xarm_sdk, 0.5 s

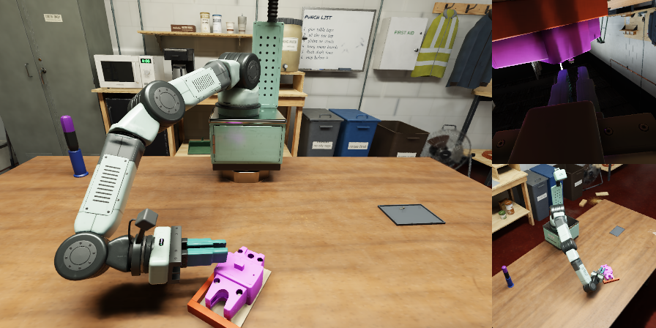R 518 -77 844, -18 97 -15, -98 -18 0, 12. Camera 877 -56 1187, -91 6 -41, 5 100 3
arm.set_servo_cartesian([517.6, -77.0, 843.9, -178.7, 81.6, -78.4])
arm.set_gripper_position(109)

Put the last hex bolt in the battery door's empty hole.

arm.set_servo_cartesian([524.1, -110.3, 863.4, -178.5, 81.6, -78.2])
arm.set_gripper_position(236)
